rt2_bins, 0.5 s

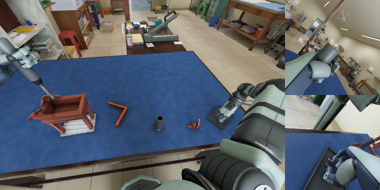R 255 -589 770, -11 -1 -99, -16 99 0, 4, tips 15 27 91, 15 52 92, 6 37 62, -8 34 56. L 515 132 1197, -23 -97 8, -97 23 -4, 0, tips 30 -54 86, 17 -30 59, 5 -30 58, -8 -27 53. Base. Head -23 48. Camera 127 -31 1360, 62 -26 -74, -38 -92 0

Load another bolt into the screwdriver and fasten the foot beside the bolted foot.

0 127 128 120 128 128 128 242 128 128 128 128 128 128 128 128 128 128 128 128 128 128 128 128 128 128 255 128 128 128 128 128 128 128 128 128 127 128 127 128 128 128 128 128
